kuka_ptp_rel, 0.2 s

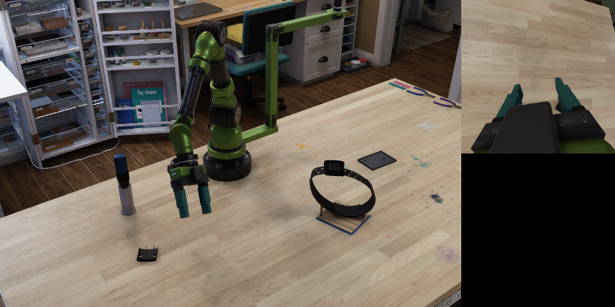R joints 53 11 -4 127 59 29 -135, 305 -304 896, 59 -19 -78, 13 -94 33, 69. Camera 1307 -844 1757, -72 47 -52, 56 83 -3

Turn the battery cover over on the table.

PTP_REL {A1 -0.28, A2 5.44, A3 -6.49, A4 -0.92, A5 13.05, A6 3.30, A7 -7.27}
